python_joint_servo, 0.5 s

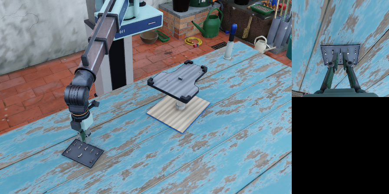R joints 42 82 162 162 0 -81 -163, 630 -526 61, 2 -2 -100, 86 52 0, 13. Torso joints 665. Base. Camera 1348 -706 878, -63 42 -65, 55 83 0
arm.servo_j([0.735, 1.435, 0.162, 0.162, -0.004, -1.406, -2.847])
arm.gripper.move(0.013)
torso.move(0.665)
base.move(0.000, 0.000, 0.000)

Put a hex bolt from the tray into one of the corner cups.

arm.servo_j([0.743, 1.401, 0.174, 0.174, -0.005, -1.377, -2.841])
